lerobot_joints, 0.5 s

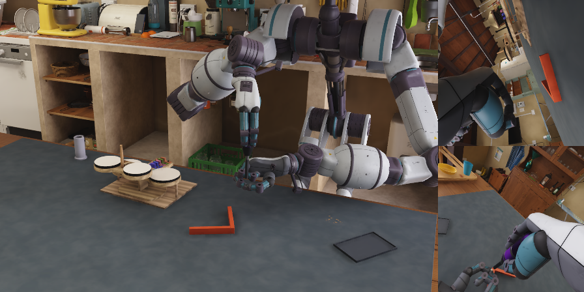R joints 88 28 -44 108 45 -94 34, 767 -42 1040, 2 1 -100, 94 34 2, 25, tips 22 36 153, 33 80 154, 10 82 153. L joints 60 32 -57 111 -29 -25 -6, 773 -44 887, 99 0 -13, -3 98 -20, 0, tips 24 -50 133, 28 -66 135, 9 -54 84. Torso joints 419. Base. Camera 2017 472 1547, -84 -41 -37, -44 90 0
{"right_j1.pos": 87.7, "right_j2.pos": 28.1, "right_j3.pos": -43.6, "right_j4.pos": 108.5, "right_j5.pos": 44.8, "right_j6.pos": -94.5, "right_j7.pos": 33.7, "right_grip.pos": 21, "right_thumb_x.pos": 21.6, "right_thumb_y.pos": 35.9, "right_thumb_z.pos": 152.8, "right_index_x.pos": 33.4, "right_index_y.pos": 79.7, "right_index_z.pos": 154.2, "right_middle_x.pos": 9.9, "right_middle_y.pos": 82.1, "right_middle_z.pos": 153.4, "left_j1.pos": 59.6, "left_j2.pos": 32.1, "left_j3.pos": -56.9, "left_j4.pos": 110.6, "left_j5.pos": -29.1, "left_j6.pos": -24.9, "left_j7.pos": -5.8, "left_grip.pos": 0, "left_thumb_x.pos": 23.8, "left_thumb_y.pos": -49.9, "left_thumb_z.pos": 132.8, "left_index_x.pos": 27.7, "left_index_y.pos": -65.6, "left_index_z.pos": 135.1, "left_middle_x.pos": 8.5, "left_middle_y.pos": -54.1, "left_middle_z.pos": 84.2, "t1.pos": 418.5, "forward.pos": 0.0, "left.pos": 0.0, "turn_left.pos": 0.0}

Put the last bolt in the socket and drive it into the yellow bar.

{"right_j1.pos": 85.9, "right_j2.pos": 28.3, "right_j3.pos": -44.2, "right_j4.pos": 108.5, "right_j5.pos": 43.4, "right_j6.pos": -92.7, "right_j7.pos": 33.5, "right_grip.pos": 8, "right_thumb_x.pos": 22.6, "right_thumb_y.pos": 63.9, "right_thumb_z.pos": 142.7, "right_index_x.pos": 31.7, "right_index_y.pos": 70.4, "right_index_z.pos": 152.0, "right_middle_x.pos": 8.9, "right_middle_y.pos": 66.0, "right_middle_z.pos": 146.4, "left_j1.pos": 59.6, "left_j2.pos": 32.1, "left_j3.pos": -56.8, "left_j4.pos": 110.7, "left_j5.pos": -29.1, "left_j6.pos": -24.9, "left_j7.pos": -5.8, "left_grip.pos": 0, "left_thumb_x.pos": 24.8, "left_thumb_y.pos": -52.9, "left_thumb_z.pos": 131.9, "left_index_x.pos": 27.7, "left_index_y.pos": -64.2, "left_index_z.pos": 134.1, "left_middle_x.pos": 8.4, "left_middle_y.pos": -54.1, "left_middle_z.pos": 84.9, "t1.pos": 418.6, "forward.pos": -0.1, "left.pos": 0.0, "turn_left.pos": 0.0}
